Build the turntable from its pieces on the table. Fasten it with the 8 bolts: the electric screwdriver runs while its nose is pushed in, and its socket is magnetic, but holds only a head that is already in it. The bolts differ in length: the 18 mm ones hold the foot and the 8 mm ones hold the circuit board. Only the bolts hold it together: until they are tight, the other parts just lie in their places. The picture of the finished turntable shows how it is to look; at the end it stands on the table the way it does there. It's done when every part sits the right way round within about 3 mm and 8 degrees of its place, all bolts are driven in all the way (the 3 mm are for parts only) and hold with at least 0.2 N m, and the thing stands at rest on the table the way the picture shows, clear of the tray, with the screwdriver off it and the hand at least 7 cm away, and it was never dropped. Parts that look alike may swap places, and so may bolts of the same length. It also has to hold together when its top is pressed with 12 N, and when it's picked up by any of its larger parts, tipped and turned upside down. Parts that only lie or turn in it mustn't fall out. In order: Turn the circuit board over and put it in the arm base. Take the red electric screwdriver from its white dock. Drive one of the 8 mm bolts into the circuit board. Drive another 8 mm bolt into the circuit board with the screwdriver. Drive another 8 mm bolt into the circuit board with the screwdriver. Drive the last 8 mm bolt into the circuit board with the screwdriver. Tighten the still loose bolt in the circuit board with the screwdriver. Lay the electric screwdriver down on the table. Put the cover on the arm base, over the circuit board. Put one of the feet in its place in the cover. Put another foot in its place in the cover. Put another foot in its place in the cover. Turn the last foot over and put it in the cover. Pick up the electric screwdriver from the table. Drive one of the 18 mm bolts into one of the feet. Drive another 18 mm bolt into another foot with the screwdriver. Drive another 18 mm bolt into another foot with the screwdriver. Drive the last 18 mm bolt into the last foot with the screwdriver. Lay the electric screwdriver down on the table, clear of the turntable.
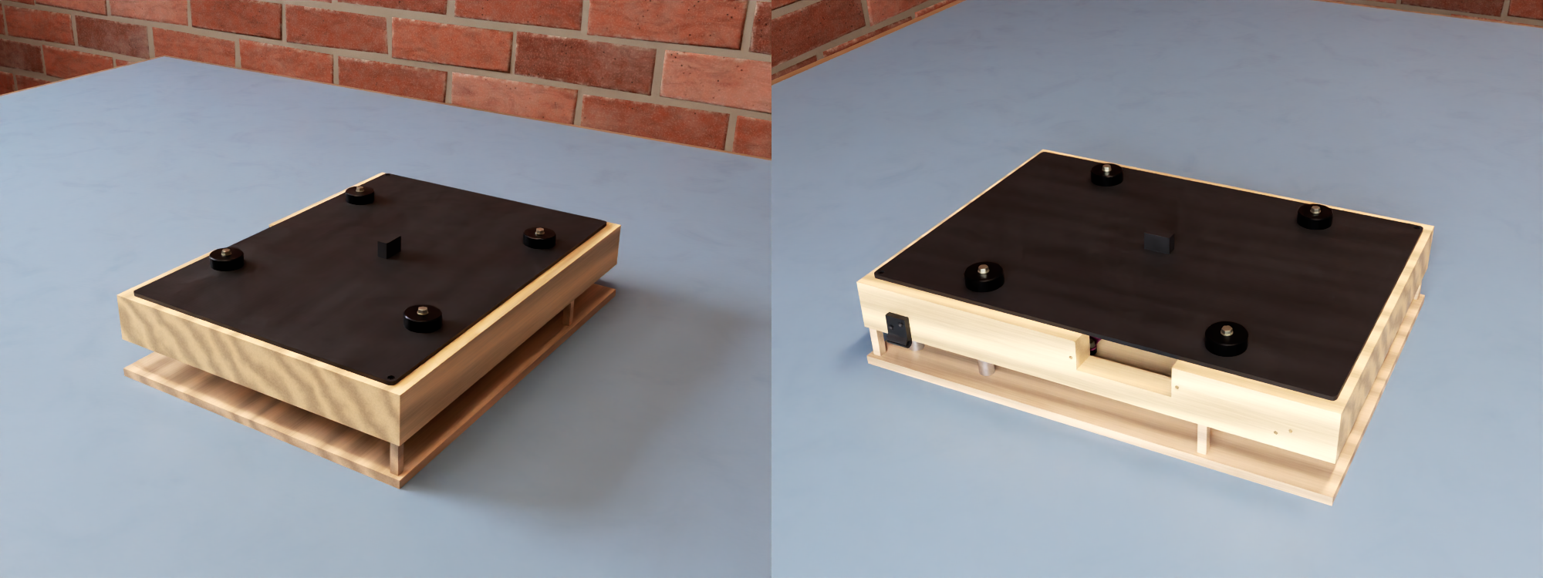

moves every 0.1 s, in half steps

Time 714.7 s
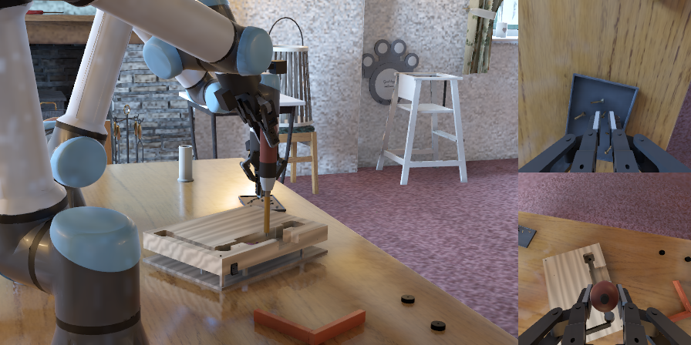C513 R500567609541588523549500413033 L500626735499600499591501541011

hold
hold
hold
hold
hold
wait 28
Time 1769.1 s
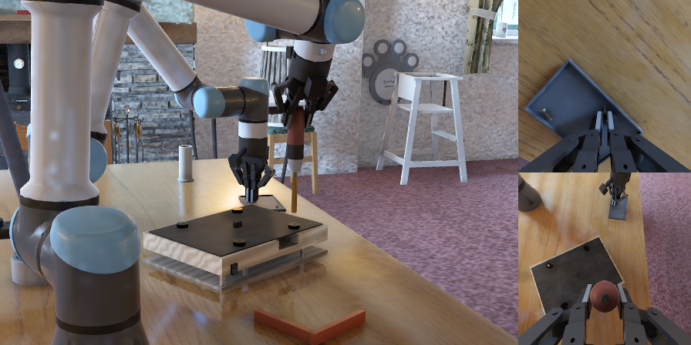C513 R514561625485588544594499533033 L493628731499600499416499554006

L506484502
L514492504
L520504506
L512512504
L504512500
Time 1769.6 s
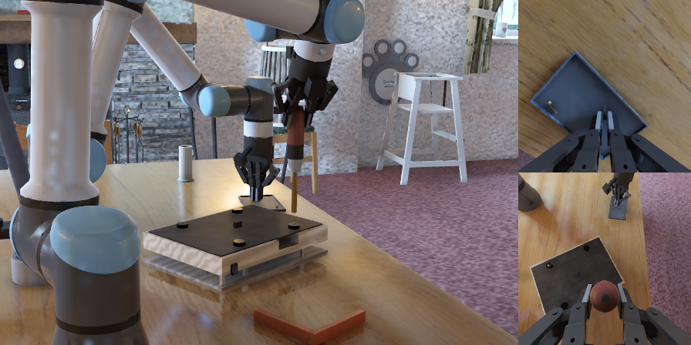C513 R514561625485588544594499533033 L496628732499600499416499554006

hold
hold
hold
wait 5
L500500500500500500514
L500500500500500500506
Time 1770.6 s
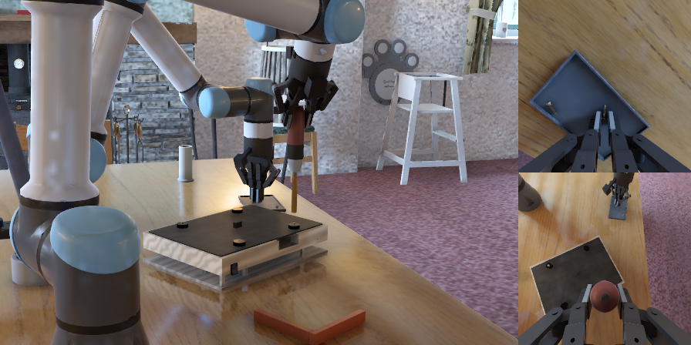C513 R514561625485588544594499533033 L496629732499600499416499554021

hold
hold
hold
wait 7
L500500500500500500503
L498492498500500500503
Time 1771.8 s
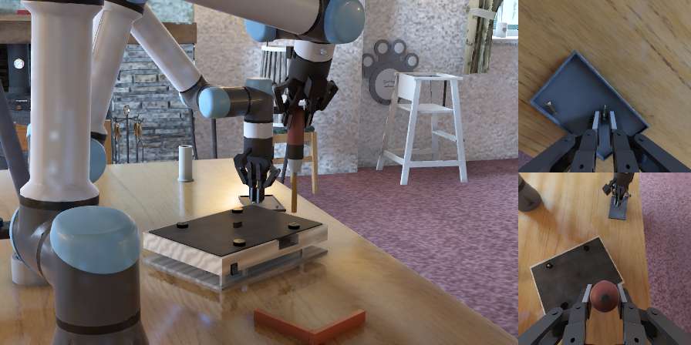C513 R514561625485588544594499533033 L496629732499600499416499554012

L496482494500500500496
L492482488
L488492484
L490500486
hold
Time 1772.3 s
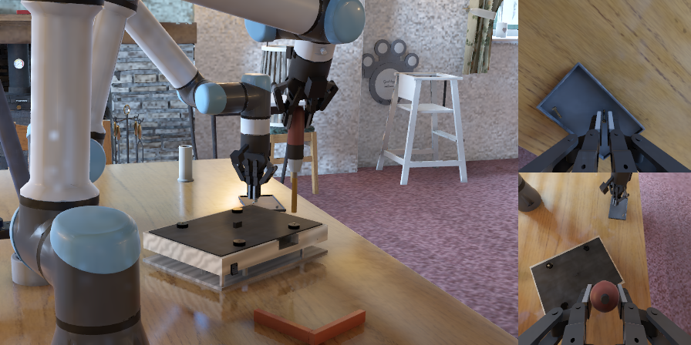C513 R514561625485588544594499533033 L494626729499600500416499554007

hold
hold
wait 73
L500504500
L500508500
L500510500
